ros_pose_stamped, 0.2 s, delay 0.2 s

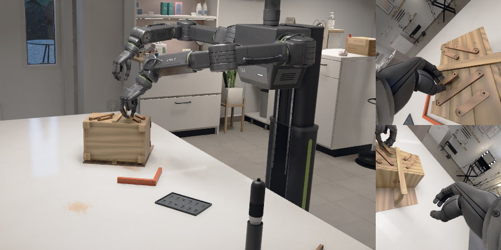R 521 -381 272, 0 0 -100, 98 17 0, 17, tips 12 25 105, 20 53 105, 5 54 105, -8 34 56, -18 33 50. L 607 -89 187, -1 0 -100, -100 -4 1, 8, tips 12 -27 105, 20 -47 105, 5 -48 105, -8 -36 47, -18 -35 43. Base. Camera 1257 1537 622, -47 -85 -26, -88 47 4
right_pose: {position: {x: 0.5208, y: -0.3805, z: 0.2718}, orientation: {x: 0.642, y: 0.766, z: 0.002, w: 0.000}}
right_gripper: {position: 0.0166}
right_thumb: {thumb_x: 0.0123, thumb_y: 0.0246, thumb_z: 0.1047}
right_index: {index_x: 0.0200, index_y: 0.0534, index_z: 0.1050}
right_middle: {middle_x: 0.0054, middle_y: 0.0542, middle_z: 0.1050}
right_ring: {ring_x: -0.0083, ring_y: 0.0337, ring_z: 0.0557}
right_little: {little_x: -0.0175, little_y: 0.0333, little_z: 0.0501}
left_pose: {position: {x: 0.6073, y: -0.0893, z: 0.1868}, orientation: {x: 0.721, y: -0.693, z: -0.003, w: 0.001}}
left_gripper: {position: 0.0078}
left_thumb: {thumb_x: 0.0122, thumb_y: -0.0272, thumb_z: 0.1051}
left_index: {index_x: 0.0201, index_y: -0.0474, index_z: 0.1053}
left_middle: {middle_x: 0.0048, middle_y: -0.0479, middle_z: 0.1050}
left_ring: {ring_x: -0.0081, ring_y: -0.0359, ring_z: 0.0469}
left_little: {little_x: -0.0180, little_y: -0.0352, little_z: 0.0428}
base: {forward: 0.0000, left: 0.0000, turn_left: 0.000}

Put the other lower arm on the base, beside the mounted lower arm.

right_pose: {position: {x: 0.5208, y: -0.3805, z: 0.2719}, orientation: {x: 0.642, y: 0.766, z: 0.002, w: 0.000}}
right_gripper: {position: 0.0165}
right_thumb: {thumb_x: 0.0126, thumb_y: 0.0240, thumb_z: 0.1046}
right_index: {index_x: 0.0200, index_y: 0.0528, index_z: 0.1050}
right_ring: {ring_x: -0.0084, ring_y: 0.0341, ring_z: 0.0553}
right_little: {little_x: -0.0173, little_y: 0.0333, little_z: 0.0503}
left_pose: {position: {x: 0.6086, y: -0.0896, z: 0.1758}, orientation: {x: 0.720, y: -0.693, z: -0.002, w: 0.001}}
left_gripper: {position: 0.0000}
left_thumb: {thumb_x: 0.0137, thumb_y: -0.0402, thumb_z: 0.1014}
left_index: {index_x: 0.0181, index_y: -0.0394, index_z: 0.1023}
left_middle: {middle_x: 0.0051, middle_y: -0.0421, middle_z: 0.1029}
left_ring: {ring_x: -0.0082, ring_y: -0.0360, ring_z: 0.0466}
left_little: {little_x: -0.0178, little_y: -0.0353, little_z: 0.0430}
base: {forward: 0.0000, left: 0.0001, turn_left: 0.000}
